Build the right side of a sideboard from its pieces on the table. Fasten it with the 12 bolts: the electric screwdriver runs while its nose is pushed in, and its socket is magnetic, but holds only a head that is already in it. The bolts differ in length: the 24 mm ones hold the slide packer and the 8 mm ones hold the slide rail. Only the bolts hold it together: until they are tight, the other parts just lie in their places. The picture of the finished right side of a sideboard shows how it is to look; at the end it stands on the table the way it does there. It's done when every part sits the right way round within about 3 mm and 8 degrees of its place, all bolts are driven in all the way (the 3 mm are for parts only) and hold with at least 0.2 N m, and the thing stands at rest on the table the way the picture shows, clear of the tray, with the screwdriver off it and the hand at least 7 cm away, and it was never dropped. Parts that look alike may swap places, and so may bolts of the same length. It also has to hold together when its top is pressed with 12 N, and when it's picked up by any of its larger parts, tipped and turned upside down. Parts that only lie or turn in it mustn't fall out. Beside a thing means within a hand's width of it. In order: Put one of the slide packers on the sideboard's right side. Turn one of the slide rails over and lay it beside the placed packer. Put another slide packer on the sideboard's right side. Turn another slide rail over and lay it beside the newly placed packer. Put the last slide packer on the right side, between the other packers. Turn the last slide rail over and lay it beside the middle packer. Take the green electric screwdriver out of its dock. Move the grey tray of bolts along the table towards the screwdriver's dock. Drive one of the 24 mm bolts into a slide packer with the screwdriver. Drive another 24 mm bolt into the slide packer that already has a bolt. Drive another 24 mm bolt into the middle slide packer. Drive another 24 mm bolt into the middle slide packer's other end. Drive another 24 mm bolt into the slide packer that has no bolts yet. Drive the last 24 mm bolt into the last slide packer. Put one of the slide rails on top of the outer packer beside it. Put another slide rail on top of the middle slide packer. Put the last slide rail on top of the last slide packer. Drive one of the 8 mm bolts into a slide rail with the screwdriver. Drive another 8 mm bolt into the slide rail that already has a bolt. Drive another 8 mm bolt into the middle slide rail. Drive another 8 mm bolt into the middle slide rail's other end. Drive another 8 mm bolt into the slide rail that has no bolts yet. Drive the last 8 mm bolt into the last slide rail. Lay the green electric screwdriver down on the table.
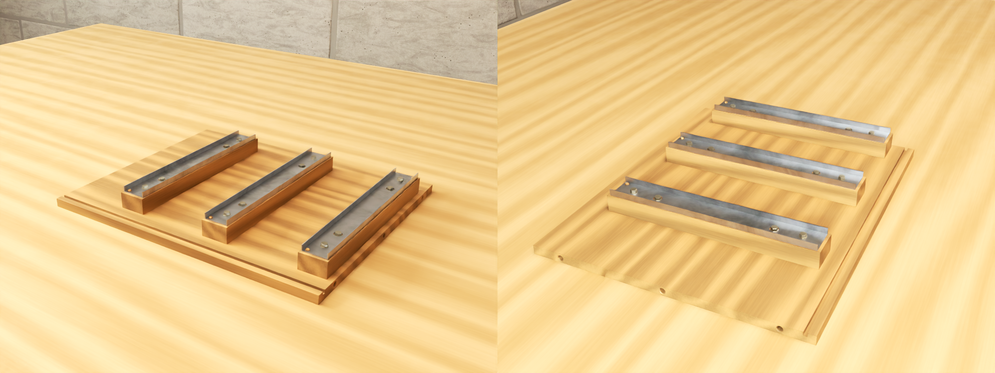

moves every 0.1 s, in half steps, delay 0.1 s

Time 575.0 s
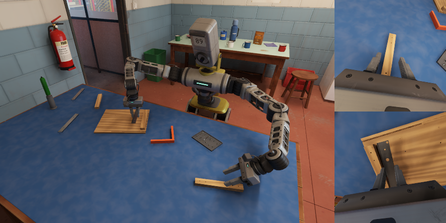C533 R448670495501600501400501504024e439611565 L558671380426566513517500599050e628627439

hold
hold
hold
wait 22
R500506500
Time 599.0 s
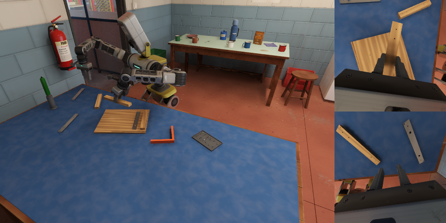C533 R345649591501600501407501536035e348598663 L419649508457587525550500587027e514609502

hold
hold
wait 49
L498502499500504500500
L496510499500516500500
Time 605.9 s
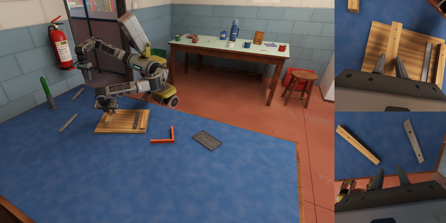C533 R345649591501600501407501537035e348598663 L410668504501587550600500498027e478615497

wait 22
L500514500
L500532500
L501542498498502499500
L501544498
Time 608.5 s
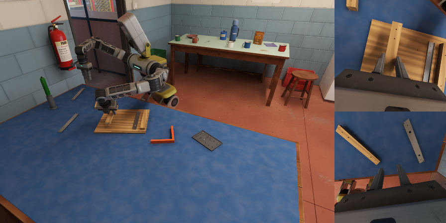C533 R345649591501600501407501537035e348598663 L410671504501587550600500498027e478616497

L500536500e496508499
L498524499
L500510500
L503504503
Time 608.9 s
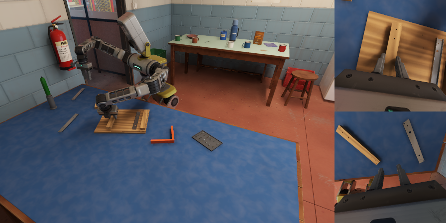C533 R345649591501600501407501537035e348598663 L410679504502587549600499497027e477618497

L500502503
L496502502500500500500
L494500498
L497500495
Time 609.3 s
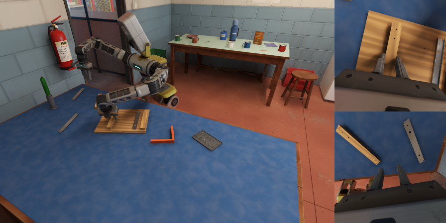C533 R345649591501600501407501537035e348598663 L410680504502587550600499497027e477619497

L502500494
L508500497
L506500502
L501500508
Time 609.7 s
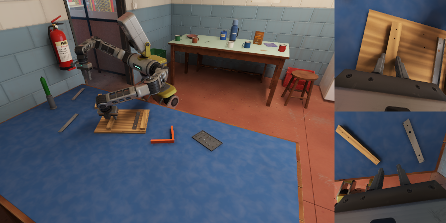C533 R345649591501600501407501537035e348598663 L410679503502587550600500498027e478619496

L495502506
L491502498
L495502493
L502502494
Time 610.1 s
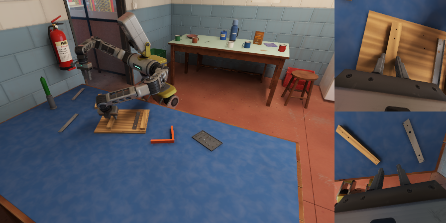C533 R345649591501600501407501537035e348598663 L410680504502587550600499498027e477619497

hold
L503504500
hold
hold
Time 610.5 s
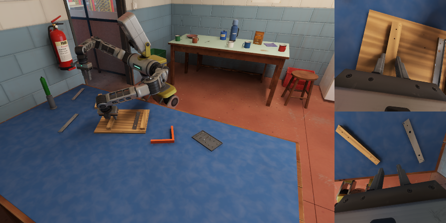C533 R345649592501600501407501537035e348598663 L410680504502587550600500498027e477619496

hold
hold
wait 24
L501502498498500499515
R499504486497498500500 L501502498498500499510
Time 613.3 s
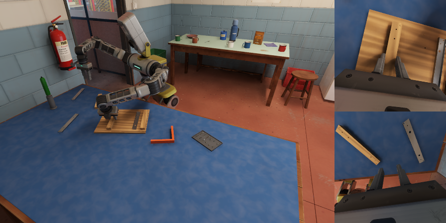C533 R345649591501600501407501537035e348598663 L410680504501587550600500498030e477619496

R496510468493498502505
R493516444490496502500 L499488502
R491520421486494504500 L499474502
R490524410483492504500 L500456500
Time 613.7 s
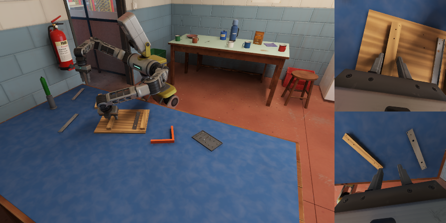C533 R344652582500600495406501534040e347598659 L410678504502587549600499498037e477619496

R491526408482492506500 L500442500
R491528406482492506500 L500444500
R491528406482492506505 L500458500
R491526406480492504500e502514442 L500476500
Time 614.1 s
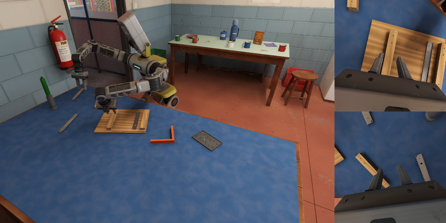C533 R342658562497598483404502528041e346601645 L410667504502587549600499498037e478615497

R490524404479492506500 L499490502
R488524406482494506500
R491526406482492506500
R491526406482492506500
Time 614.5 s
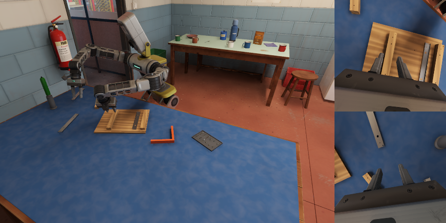C533 R340663541495595470403502523045e347605631 L410665504502587549600499498037e478614497

R491526406480492504504
R491526406480492504500
R490524407482494506500
R492518423485494505500
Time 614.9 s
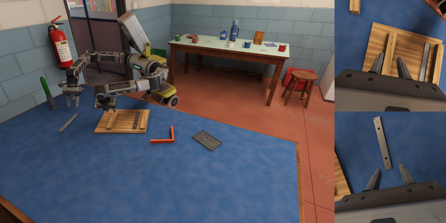C533 R339669521495590457401502516049e351613617 L410665504502587549600499498037e478614497

R494514445488496505500
R495508469492498503500
R498502487496498502503
hold
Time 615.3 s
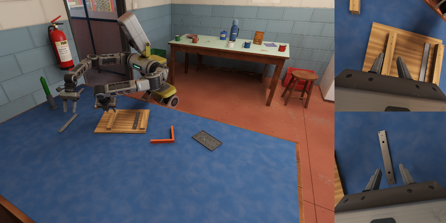C533 R338672510494587450401500513051e356619608 L410665504502587549600499498037e478614497

R500500500500500500497
hold
hold
hold
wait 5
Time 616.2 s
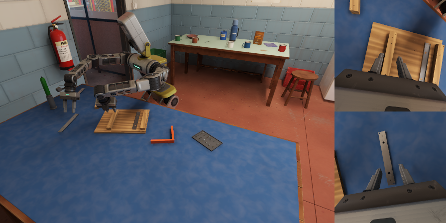C533 R338672510494587450401500513048e356619608 L410665504502587549600499498037e478614497

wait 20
R500502500500500500496
R507514498
R513526498500502500500
R514536499
R511540499
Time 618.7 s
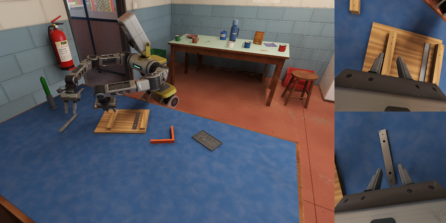C533 R339674510493586450401500514044e356620608 L410665504502587549600499498037e478614497

R506538500
R502530501500500500503
R500516500
R500504500
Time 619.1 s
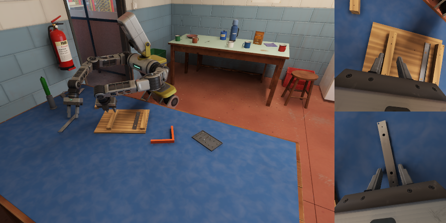C533 R341682510493587450401500514044e356623608 L410665504502587549600499498037e478614497

hold
R499500502500500500489
hold
hold
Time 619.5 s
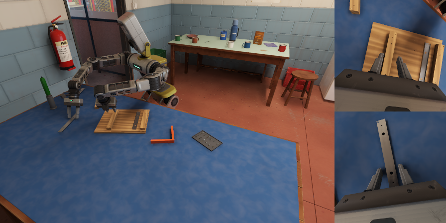C533 R341683510493586450401500514035e356624608 L410665504502587549600499498037e478614497

hold
R500500500500500500467
hold
R501500498
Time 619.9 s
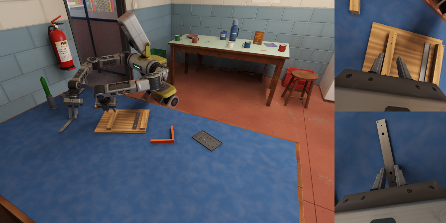C533 R341683510493587450401500514024e356624608 L410665504502587549600499498037e478614497

hold
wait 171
R500496500 L500500500503500500500
R500480500 L495496503508492494500
R502458501498500499500 L488490505517484486505
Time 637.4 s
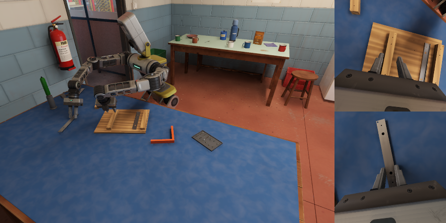C533 R341682510493587450401500514024e356624608 L410665504502586551600499499037e478614497

R509434505492506491500 L481484510527472478500
R522424508485512484500 L476482513535464472500e455512509
R538436517475520474500e469464561 L473478514540460468500
R550456524466528463500 L473478514541460467500
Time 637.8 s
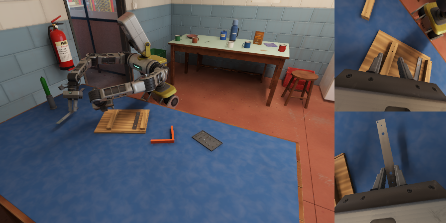C533 R344668511497582443403510520024e353617612 L405661506503572569596479519042e470616498

R556466527462530455500 L471478512539460467500
R558466528462528452500 L468476512539460467500
R558466528463524450500 L468474510540460468500
R555466528465522449500 L468476510540460468500
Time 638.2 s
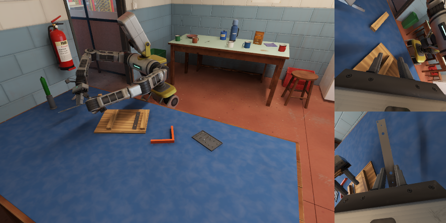C533 R356660517507563422418548532024e346614629 L398656509494549587578448535042e463621500

R558466528467520446500 L467476508539460467500
R562466529469516444500 L466476506539460467504
R559466529467512443500 L466478506540460468500
R553464530467510443500 L465478504540460468500
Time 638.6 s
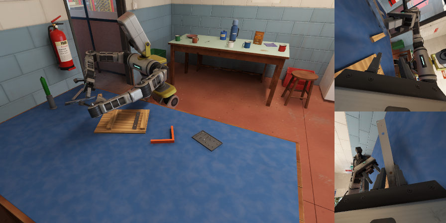C533 R369652524516537408450583525024e342621642 L391651510475525593550421535046e463626500

R553462530470508443500 L466478503539458467500e542498488
R552464528471506444500e525628526 L466478503540458466500
R540470524475502455500 L465478501541460467500e547496488
R527476518480502468500e535586511 L466480500536462470500
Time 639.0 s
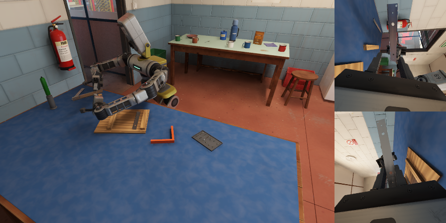C533 R381644531521508403490599506024e343650650 L383646511451507587519404518046e472627497

R512494508491502482500 L473490498529468475500
L481492497521476481500
L491492498511488491500
hold
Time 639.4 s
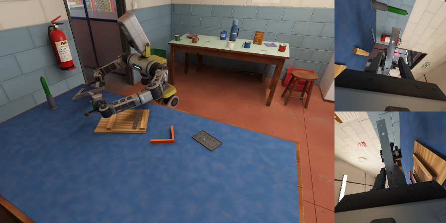C533 R383642533521500402501600500024e348661652 L378643511434500575500400501046e480627496

L500502500
R500500500
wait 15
L497500503
L485498511502500501500
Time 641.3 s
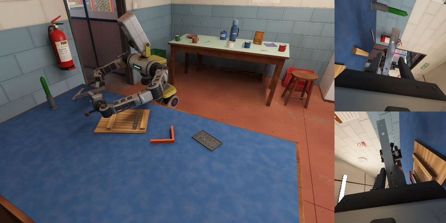C533 R383643532521500402501600500024e348661652 L378643511434500575500400500046e480627496

L475498520502500501496e479496503
Re504506501 L470500529
L471498531500502500494
L474500528
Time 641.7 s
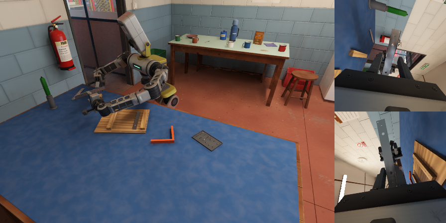C533 R383643533520500402501600500024e349661652 L372643516434500575501400500037e475627496

L480498520
L490500512
hold
hold
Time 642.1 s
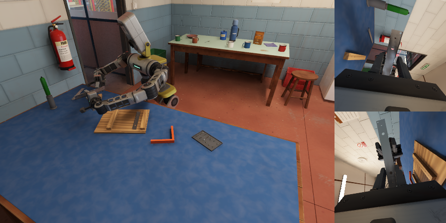C533 R383643532520500402501600500024e349661652 L369643520434500576500400500037e473627497

L501500498500500500496
hold
L500500500
hold
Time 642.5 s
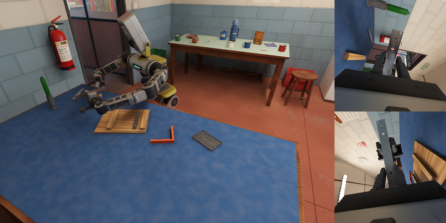C533 R383643532521500402501600500024e349661652 L369643520434500576500400500033e473627497

L500500500500500500467
hold
hold
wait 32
R500500500498500499520
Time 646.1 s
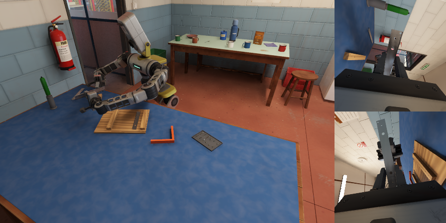C533 R383643532521500402501600500024e349661652 L369643520434499575500400500024e473627497

hold
R499498507e502506507
R496500523
R491502542502500501500
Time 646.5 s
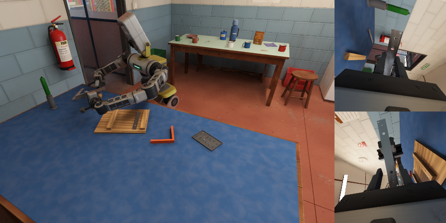C533 R383643534521500402501600500044e349662652 L369643520434500576500400500024e473627497

R481502565507500504500
R473504574517500504500 L503500497
R467508566533500507500e483404572 L513500488
R460512556548500509500 L522502474500498497500
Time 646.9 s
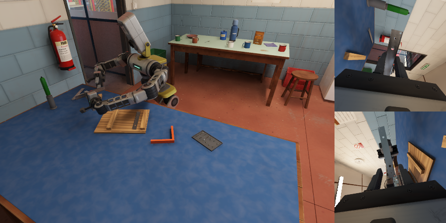C533 R378643548520510402499600509044e347654667 L369643519435500576500400500024e473627497

R458512556556500511500e491410535 L527514468493492484500
R454512558559500511500 L529526467485486466500
R455512562561498512500 L527532471478480452500
R454512563561498512500 L525536477476478448500
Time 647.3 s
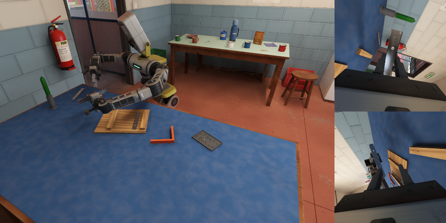C533 R367646562517555418489584554044e345633676 L376648512430523567477403509024e482618496

R454510563561498512500 L524536478476478448500
R454510563563500512500 L525536477474478447500e507434516
R451508563563500512500e490462460 L525536477474478447500e500444518
R450506565562500513500 L528536476474478447500e490450518
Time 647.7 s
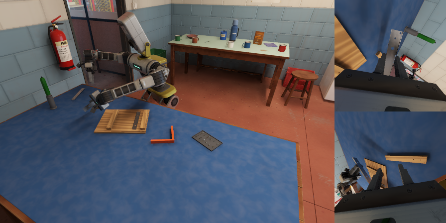C533 R358648574512584447483555582044e343627672 L381655507435557550444419518024e484607498

R450504565562500513500 L528532476474476447500e482454518
R452504562559500514500e495464459 L531532476476476448500e473462519
R462502551548502512500 L534534476476478448500e465472520
R472500536535502509500e501474477 L534530476474478447500e458480519
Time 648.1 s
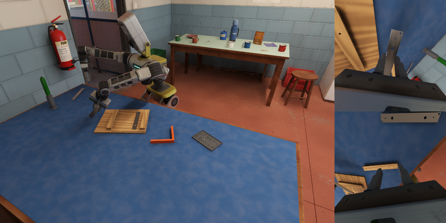C533 R348649588503599487479513597044e342619664 L388663502457586527414451518024e481598502

R483502520520500504500 L534528476474476447500e451492514
Re503484497 L532526478475478450500e448502511
L526522482480482459500e455510509
R500500500 L519514487488486471500
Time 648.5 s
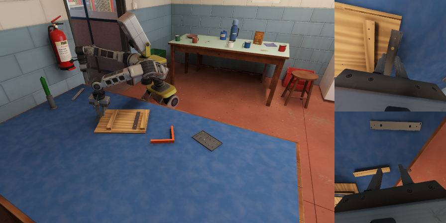C533 R345649592501600499479501598044e342615661 L395668497490599504401490508024e471595505

L511506493495492485500e482506503
L503502500497498495500
hold
hold
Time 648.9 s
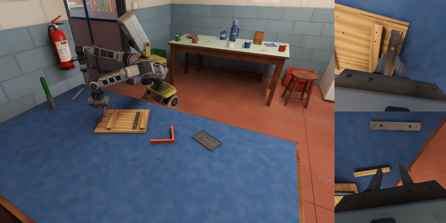C533 R345649592500600499479501598044e343614661 L397670496500600499400500503024e466597506

hold
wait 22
L500508500
L502524501503500500500e503526487
L502538501
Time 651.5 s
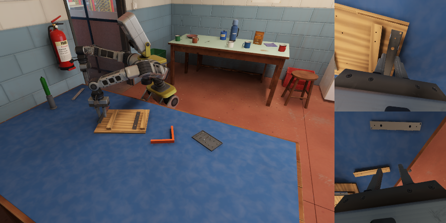C533 R345649592500600499479501598044e343614661 L397671496500600499400500503024e466597506

L500546500
L499542502502500501500
L499534502e501526490
L500520500
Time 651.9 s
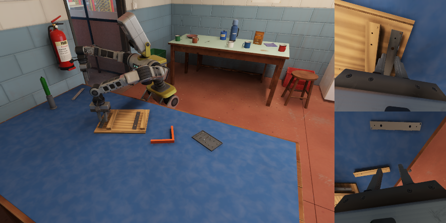C533 R345649592500600499479501598044e343614661 L397680496500600501400500503024e465603504

hold
L500500500
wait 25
L500500500500500500514
L500500500500500500511
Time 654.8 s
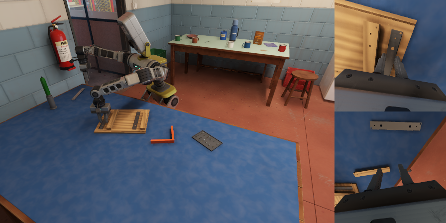C533 R345649592500600499479501598044e343614661 L397682496500600501400500503024e465606503

hold
L500486500
L502464501
L495442512
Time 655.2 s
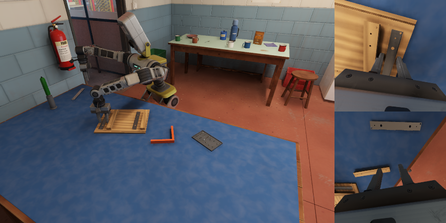C533 R345649592500600499479501598044e343614661 L397681496500600501400500503035e466605503

L487430528503498500504
L475446555506494500500
L464478579508492499500
L458502596511492499500
